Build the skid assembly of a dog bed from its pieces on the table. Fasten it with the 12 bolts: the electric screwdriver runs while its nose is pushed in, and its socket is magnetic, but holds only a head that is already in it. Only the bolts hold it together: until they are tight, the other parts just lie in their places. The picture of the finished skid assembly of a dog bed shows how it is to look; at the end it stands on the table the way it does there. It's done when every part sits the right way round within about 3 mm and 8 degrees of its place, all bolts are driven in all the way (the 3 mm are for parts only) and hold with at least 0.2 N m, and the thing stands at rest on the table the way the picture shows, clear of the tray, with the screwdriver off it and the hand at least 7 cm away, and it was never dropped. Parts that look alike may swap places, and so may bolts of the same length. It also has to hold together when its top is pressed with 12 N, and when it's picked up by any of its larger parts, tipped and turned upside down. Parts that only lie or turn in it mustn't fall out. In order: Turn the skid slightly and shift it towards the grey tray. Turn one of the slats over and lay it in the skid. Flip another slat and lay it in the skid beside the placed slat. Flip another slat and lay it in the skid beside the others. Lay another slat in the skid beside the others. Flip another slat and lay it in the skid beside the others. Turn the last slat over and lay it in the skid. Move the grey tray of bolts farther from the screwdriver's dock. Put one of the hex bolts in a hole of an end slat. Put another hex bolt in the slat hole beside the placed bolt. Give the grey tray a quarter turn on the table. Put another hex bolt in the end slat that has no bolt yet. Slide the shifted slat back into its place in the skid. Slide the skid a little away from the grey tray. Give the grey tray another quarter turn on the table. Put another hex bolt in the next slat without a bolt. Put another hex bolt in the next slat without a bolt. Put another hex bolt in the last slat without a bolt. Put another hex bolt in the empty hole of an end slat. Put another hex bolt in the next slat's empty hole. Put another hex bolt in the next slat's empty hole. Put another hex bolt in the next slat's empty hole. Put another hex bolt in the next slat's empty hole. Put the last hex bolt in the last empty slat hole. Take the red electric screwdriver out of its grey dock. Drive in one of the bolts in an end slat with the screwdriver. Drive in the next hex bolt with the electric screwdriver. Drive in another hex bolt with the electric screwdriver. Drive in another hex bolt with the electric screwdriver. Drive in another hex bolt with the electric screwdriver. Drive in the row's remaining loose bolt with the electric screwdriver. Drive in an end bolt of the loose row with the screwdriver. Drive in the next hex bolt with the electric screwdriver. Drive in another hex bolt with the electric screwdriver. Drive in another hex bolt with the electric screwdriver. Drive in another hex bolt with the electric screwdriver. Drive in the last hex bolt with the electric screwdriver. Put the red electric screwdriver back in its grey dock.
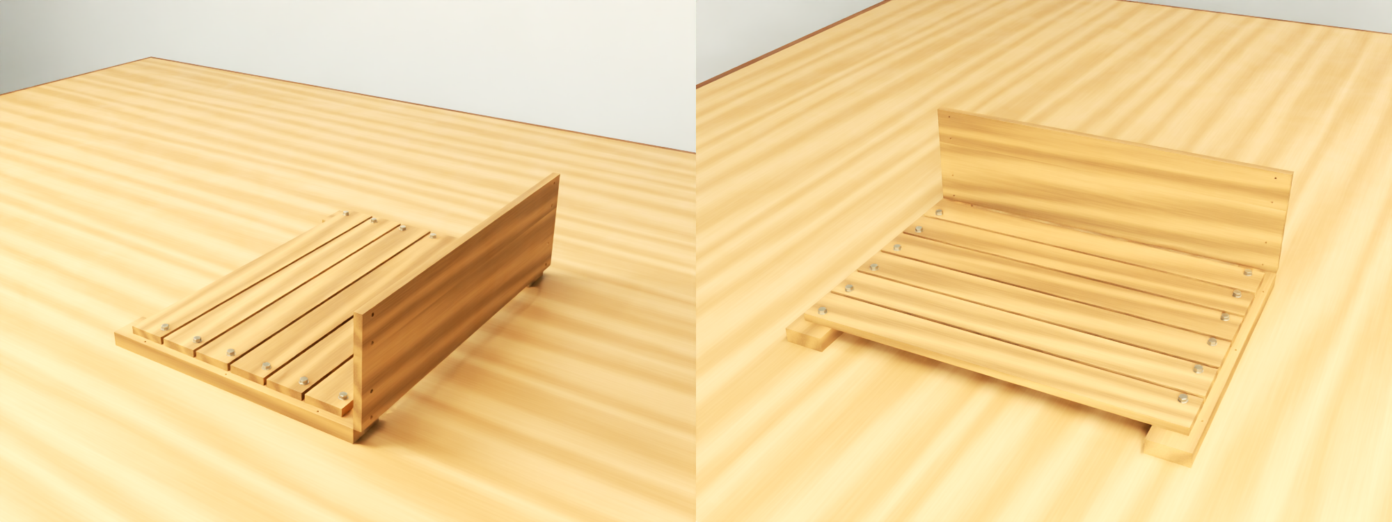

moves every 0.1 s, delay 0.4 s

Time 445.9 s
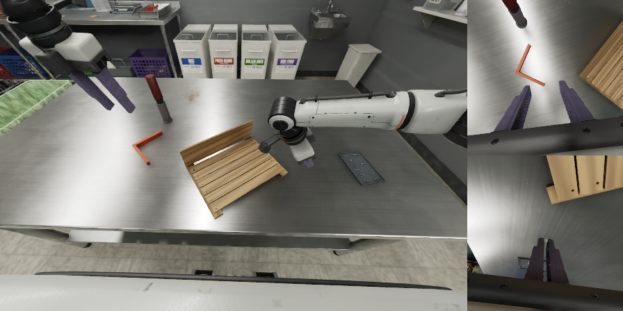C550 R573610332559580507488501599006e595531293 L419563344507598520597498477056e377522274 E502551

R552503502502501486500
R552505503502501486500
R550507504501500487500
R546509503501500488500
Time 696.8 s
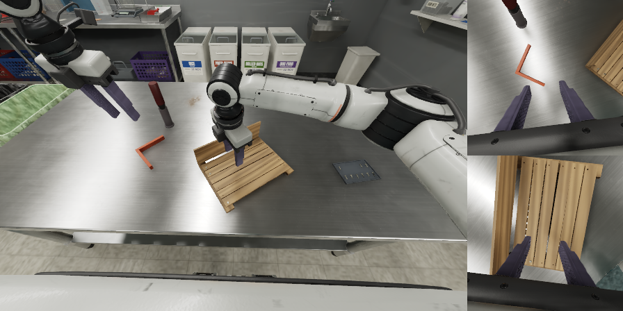C550 R499602332507599516553510416056e568538301 L420570344507598520597498477056e376525273 E502551

R531506509497500502470
R537510511496500502500
R540514512495500501500
R541516512496500501500
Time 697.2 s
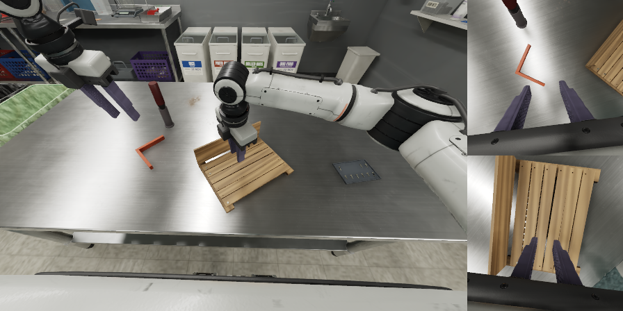C550 R505602334506599513554508416016e573539301 L420570344507598520597498477056e376525273 E502551

R541517512496500501500e526505490
R541518512496500501500
R539517512497500501500
R534517511497500501500
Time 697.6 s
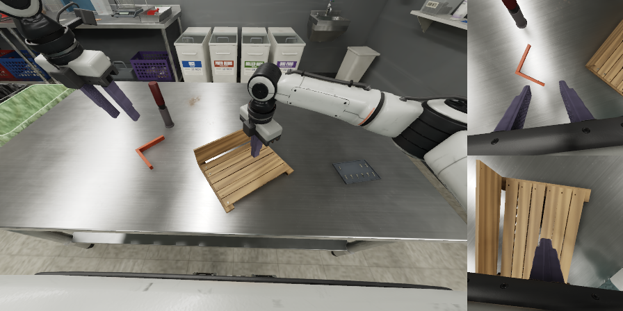C550 R522608339503600507553504416000e586542297 L420570344507598520597498477056e376525273 E502551

R527516509497500501500
R519512506
R511508503
R506504501500500500500
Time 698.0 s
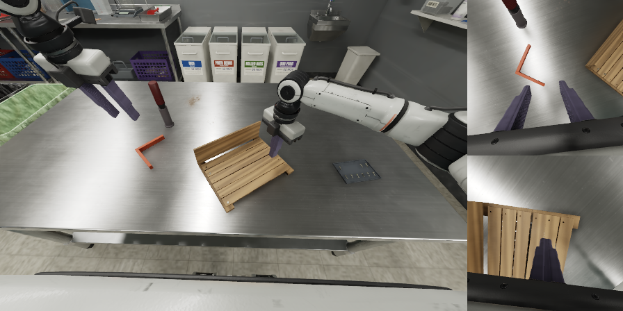C550 R539615344501600501553500415000e594545293 L420570344507598520597498477056e376525273 E502551

hold
hold
hold
hold
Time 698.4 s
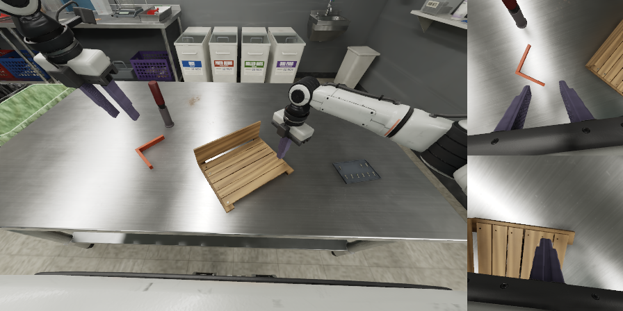C550 R545619346500600500553499416000e596546291 L420570344507598520597498477056e376525273 E502551

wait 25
R500501500
R499504500
R499508500
R499511500
R499512500
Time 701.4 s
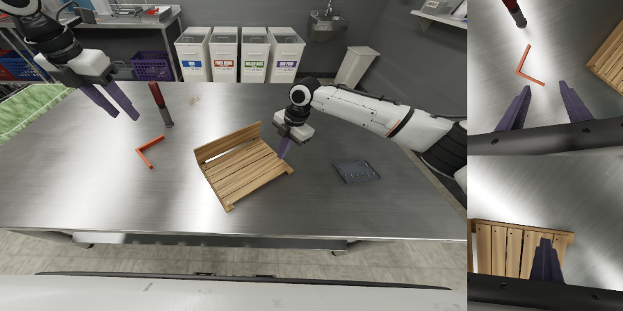C550 R545619346500600500553499415000e597546291 L420570344507598520597498477056e376525273 E502551

R500511499
R500508500
R500505500
hold
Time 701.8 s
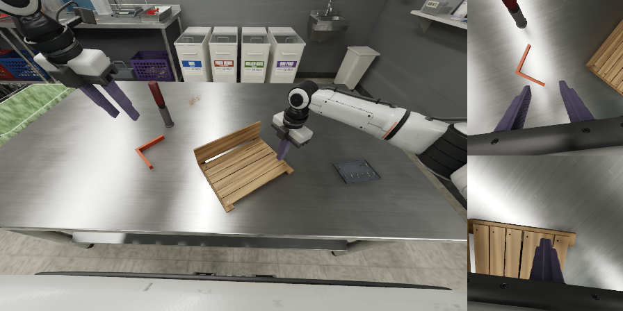C550 R545623346500600500553499415000e596549291 L420570344507598520597498477056e376525273 E502551

R500502500
hold
hold
hold
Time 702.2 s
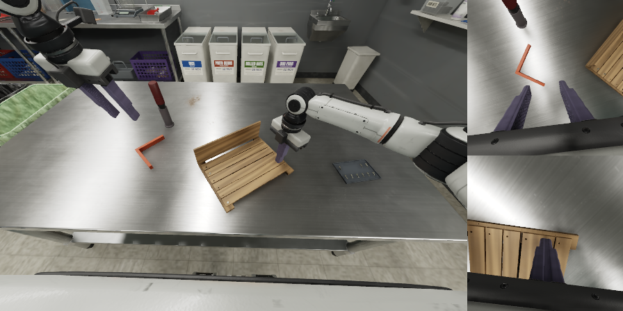C550 R545626346500600500553500415000e596550291 L420570344507598520597498477056e376525273 E502551

hold
hold
R500501500
hold
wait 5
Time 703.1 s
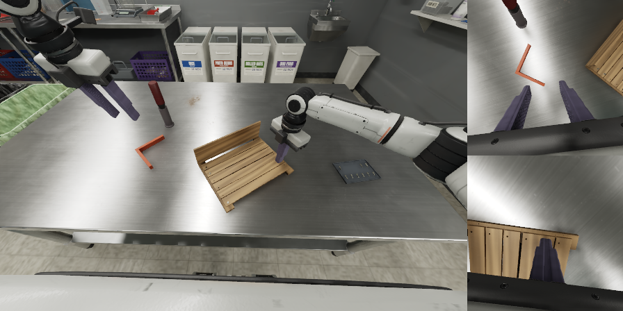C550 R545626346500600500553500415000e596550291 L420570344507598520597498477056e376525273 E502551

R499500501
hold
R499500502
R499500502
R498500502
R498501502
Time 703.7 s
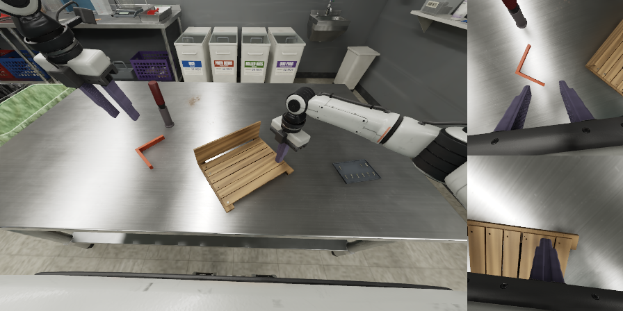C550 R545626346500600500553499415000e595550291 L420570344507598520597498477056e376525273 E502551

hold
R499500501
hold
hold
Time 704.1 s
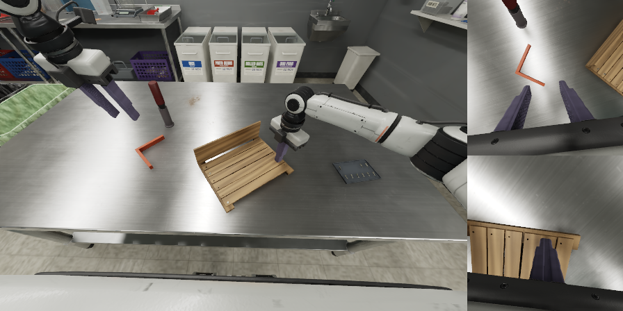C550 R544626347500600500553499415000e594550292 L420570344507598520597498477056e376525273 E502551

hold
hold
R501498500e501495501
R501495499500500500540
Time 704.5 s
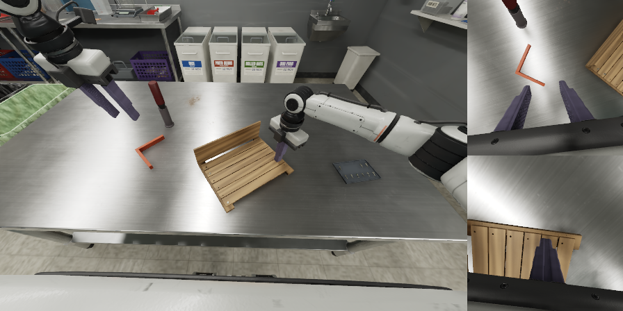C550 R544626347500600500553499415000e594550292 L420570344507598520597498477056e376525273 E502551

R500488501500500500540
R498482503500500500540
R496477506500500500540
R495475509500500500540
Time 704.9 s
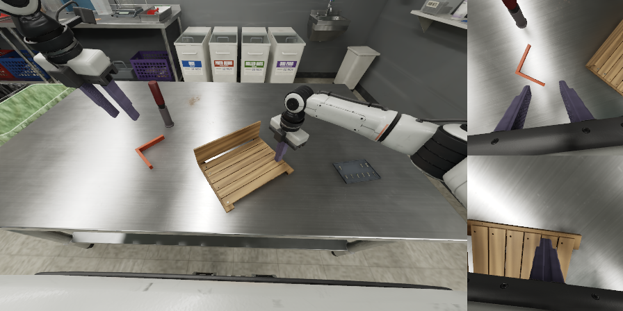C550 R544624347500600500553500415000e594548292 L419570344507598520597498477056e376525273 E502551

R495479509500500500534
R496485506
R498492503
hold
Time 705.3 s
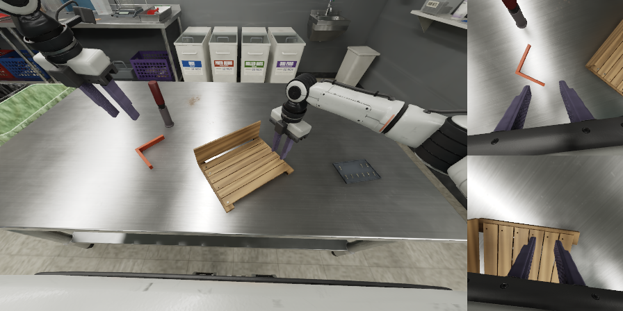C550 R543615350500600500553500415055e593544294 L420569344507598520597498477056e376525273 E502551

R500499500
hold
hold
hold
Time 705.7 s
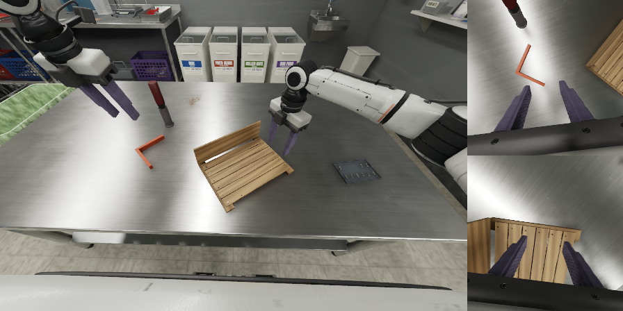C550 R541611351500600500553500416070e591542295 L420569344507598520597498477056e376525273 E502551

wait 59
R500501503
R501503507
R502505514
R503507521
R504509525
R504511526
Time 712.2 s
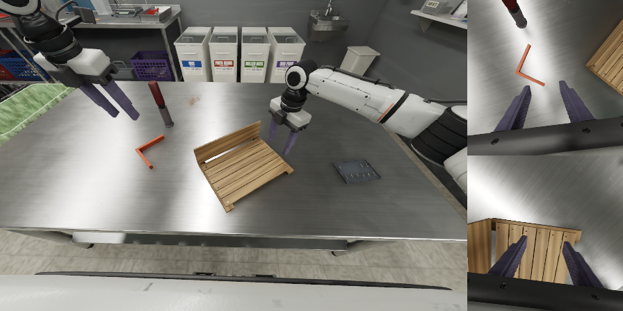C550 R542611353500600500553500415070e590542295 L420569344507598520597498477056e376525273 E502551

R504513524
R503515518
R502517511
R500520505
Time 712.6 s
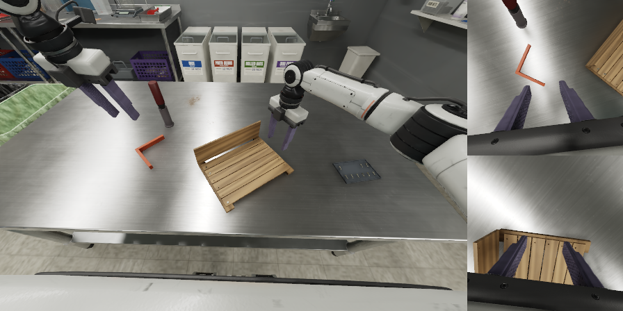C550 R543615363500600499553499415070e580543298 L420569344507598520597498477056e376525273 E502551

R500519502
R500517501
R500513500
R500508500
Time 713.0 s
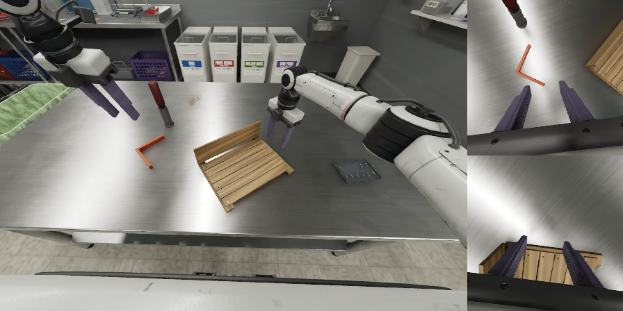C550 R544623368500600499553499415070e572546300 L420569344507598520597498477056e376525273 E502551

R501504500
hold
R500500500
R498500498
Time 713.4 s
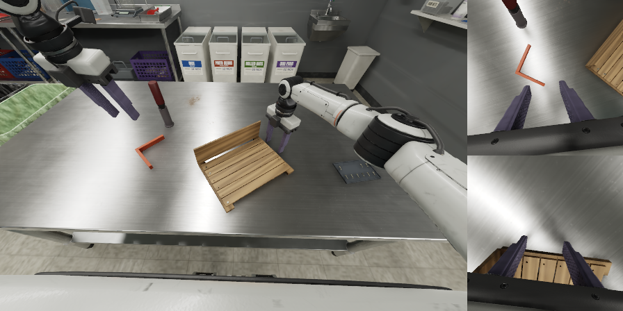C550 R544628368500600500553500415070e570549300 L420569344507598520597498477056e376525273 E502551

R497500496
R496500495
R495500494e504497500
R495500494
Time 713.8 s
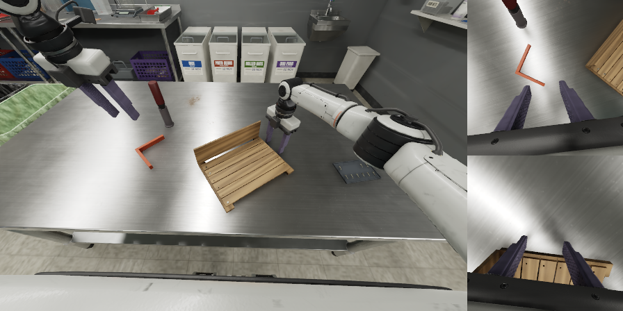C550 R544629368500600500553500415070e571550299 L420570344507598520597498477056e376525273 E502551

R494500493
R492501492
R491501492
R491500491
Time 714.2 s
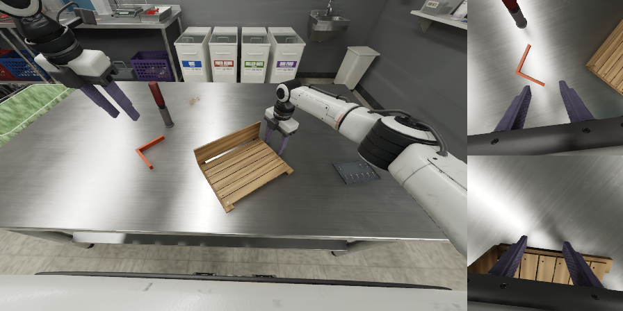C550 R542630366501600500553500415070e573550299 L419571344507598520597498477056e376525273 E502551

R492500491
R491500491
R491500491
R492500491
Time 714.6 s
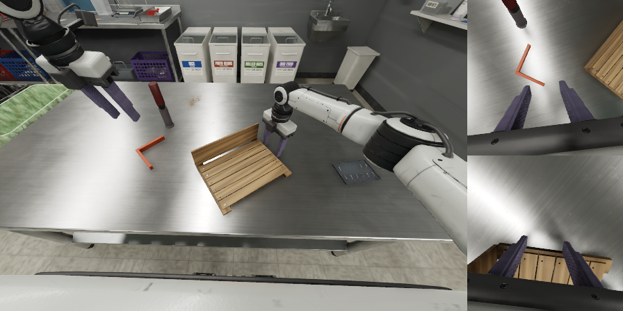C550 R540630363501600501553500415070e576550298 L419571344507598520597498477056e376525273 E502551

R492501492
R493501494
R495501496
R496501497
